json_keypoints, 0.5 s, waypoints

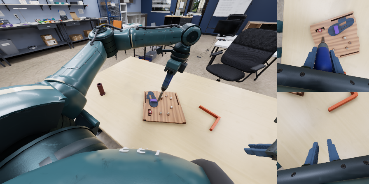R 445 -253 136, 17 30 -94, 87 -50 0, 24. L 486 144 269, -10 12 -99, 100 1 -10, 32. Base. Head 35 43. Camera 97 48 548, 60 42 -68, 57 -82 0
{"right": {"points": [424.1, -288.8, 248.3, 425.6, -242.1, 135.6, 463.6, -263.8, 135.6]}, "left": {"points": [497.1, 129.4, 387.5, 511.4, 144.5, 266.5, 459.7, 144.1, 271.4]}, "base": [0.0, 0.0, 0.000], "head": [0.612, 0.750]}

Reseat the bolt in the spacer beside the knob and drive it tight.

{"right": {"points": [423.7, -288.8, 248.5, 425.2, -242.1, 135.9, 463.2, -263.7, 135.9]}, "left": {"points": [494.4, 156.3, 407.7, 493.8, 170.0, 288.1, 473.7, 169.9, 289.9]}, "base": [0.0, 0.1, 0.000], "head": [0.610, 0.750]}
